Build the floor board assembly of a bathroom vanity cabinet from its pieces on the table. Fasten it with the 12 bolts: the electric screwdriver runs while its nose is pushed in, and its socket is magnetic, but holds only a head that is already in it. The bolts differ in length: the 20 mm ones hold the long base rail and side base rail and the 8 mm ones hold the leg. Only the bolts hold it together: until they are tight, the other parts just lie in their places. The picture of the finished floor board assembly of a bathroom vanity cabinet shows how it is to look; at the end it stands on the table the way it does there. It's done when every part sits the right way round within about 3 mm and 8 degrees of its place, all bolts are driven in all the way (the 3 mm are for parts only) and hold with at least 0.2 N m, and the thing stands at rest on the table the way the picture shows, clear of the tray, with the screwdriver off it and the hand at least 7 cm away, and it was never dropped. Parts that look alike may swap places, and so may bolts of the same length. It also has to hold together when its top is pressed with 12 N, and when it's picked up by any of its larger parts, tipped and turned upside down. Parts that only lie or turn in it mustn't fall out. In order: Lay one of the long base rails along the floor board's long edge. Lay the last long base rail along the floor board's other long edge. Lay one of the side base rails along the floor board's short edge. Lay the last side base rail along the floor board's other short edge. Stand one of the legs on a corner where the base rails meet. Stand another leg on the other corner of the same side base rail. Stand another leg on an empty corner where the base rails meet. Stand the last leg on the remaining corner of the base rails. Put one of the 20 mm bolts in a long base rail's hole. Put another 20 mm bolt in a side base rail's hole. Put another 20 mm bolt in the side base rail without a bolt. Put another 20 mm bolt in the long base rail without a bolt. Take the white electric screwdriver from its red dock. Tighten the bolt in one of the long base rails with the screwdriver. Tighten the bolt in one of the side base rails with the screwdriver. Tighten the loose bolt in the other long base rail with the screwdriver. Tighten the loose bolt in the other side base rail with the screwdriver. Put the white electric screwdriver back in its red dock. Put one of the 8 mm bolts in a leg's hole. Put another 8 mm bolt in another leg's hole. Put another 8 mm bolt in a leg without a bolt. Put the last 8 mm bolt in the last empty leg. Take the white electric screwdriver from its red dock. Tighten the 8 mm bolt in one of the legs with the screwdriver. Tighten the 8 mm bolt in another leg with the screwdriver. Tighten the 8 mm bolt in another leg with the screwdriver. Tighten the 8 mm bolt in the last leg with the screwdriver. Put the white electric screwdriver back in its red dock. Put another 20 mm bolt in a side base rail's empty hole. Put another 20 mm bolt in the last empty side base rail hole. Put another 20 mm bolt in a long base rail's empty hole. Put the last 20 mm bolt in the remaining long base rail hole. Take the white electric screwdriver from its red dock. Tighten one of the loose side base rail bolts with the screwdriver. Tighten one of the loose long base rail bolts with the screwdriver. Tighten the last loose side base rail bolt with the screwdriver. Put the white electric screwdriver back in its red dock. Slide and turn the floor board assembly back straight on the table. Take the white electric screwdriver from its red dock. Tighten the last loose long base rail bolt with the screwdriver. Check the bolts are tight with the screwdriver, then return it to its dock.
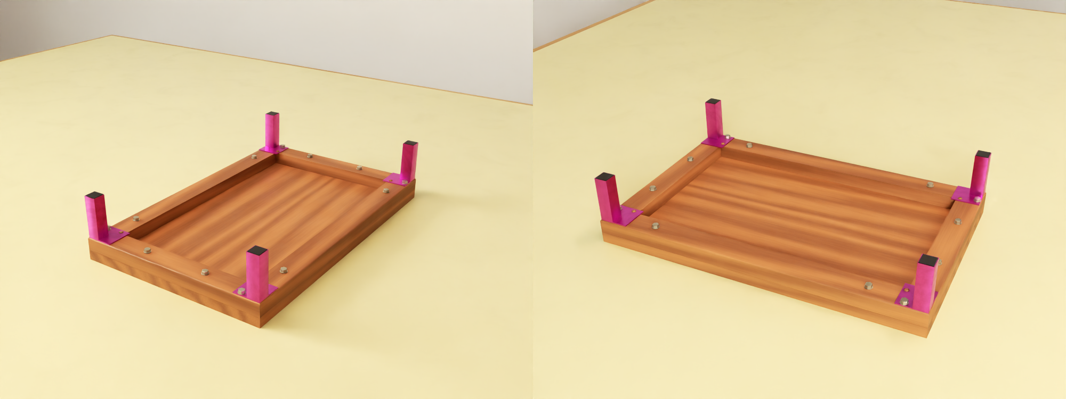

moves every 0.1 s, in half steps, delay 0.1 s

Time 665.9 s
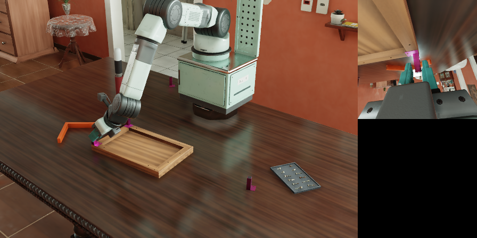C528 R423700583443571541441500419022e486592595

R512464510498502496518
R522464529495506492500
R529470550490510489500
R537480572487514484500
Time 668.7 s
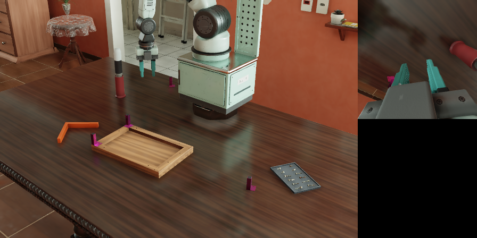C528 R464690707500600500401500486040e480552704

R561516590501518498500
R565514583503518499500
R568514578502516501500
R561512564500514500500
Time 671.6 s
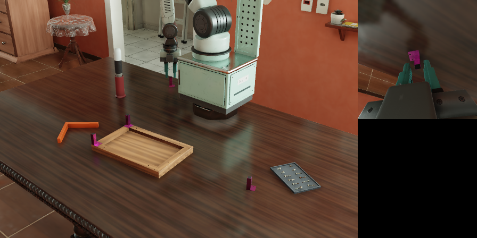C528 R489704736501600500400501506028e485565727

R500512500
R498506499
R498504499
hold
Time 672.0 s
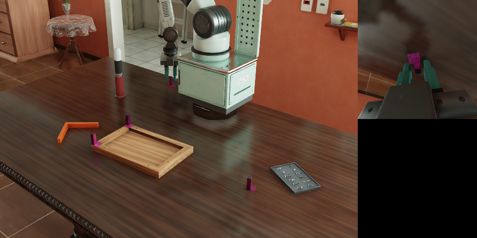C528 R489708736500600501400500506028e480569727

hold
R500500500500500500472
hold
hold
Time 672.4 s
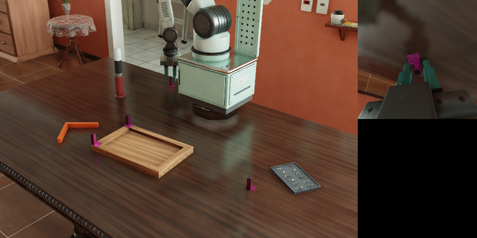C528 R489708736500600501400500506020e480569727

hold
hold
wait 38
R500496500
R502488501
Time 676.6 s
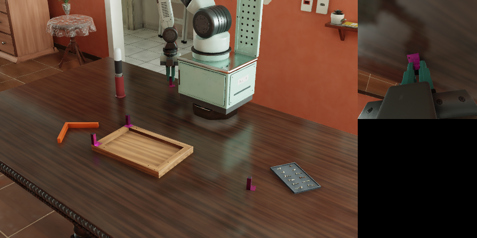C528 R489708736500600501400500506012e480569727

R500476500
R494456494500502500500
R487442487500506500500
R474436474500512500500
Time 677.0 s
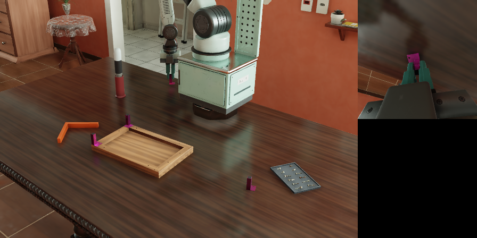C528 R488703735500600501400500507012e485564726

R460444459498520499500
R443452444498528499500
R434462436499532502500
R427466429499534502500
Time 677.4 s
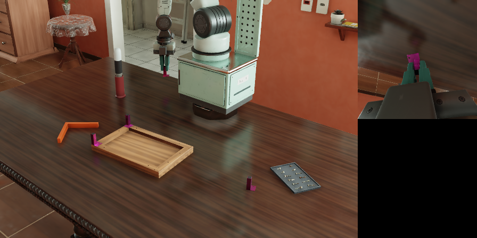C528 R480691728501600501402500520012e493552720

R428468427500534500500
R428468427500532500500
R425466425500534500500
R432472422497534501500
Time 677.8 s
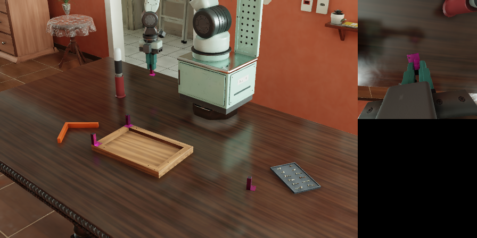C528 R465684713500600501410500543012e488547707

R440482416497534501500
R452492409500534500500
R460496404500534500500
R470498399500534500500
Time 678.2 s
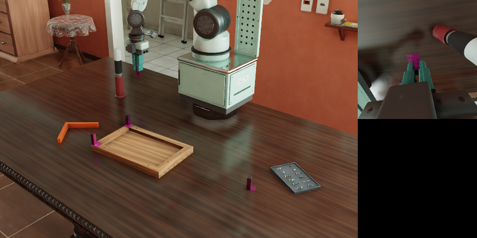C528 R453680695500600501423500564012e483546694

R476498394500536500500
R483500391500534500500
R489500392499534502500
R496500392499534502500
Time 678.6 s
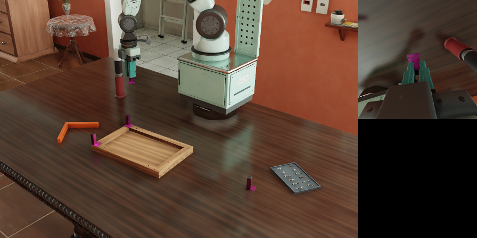C528 R447679674501600501441500581012e478546678

R501498393500534500500
R509498391500534500500
R516500398498532499500
R522502397497532501500
